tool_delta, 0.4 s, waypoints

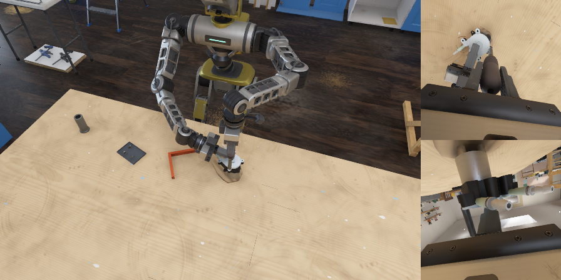R 80 890 668, 92 24 -32, 32 0 95, 0. L 72 771 622, 0 100 -1, -17 -1 -99, 32. Base. Camera 1002, 0 76 65, 100 1 0

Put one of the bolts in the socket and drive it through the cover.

R507499501500502500500 L500502508499499500490
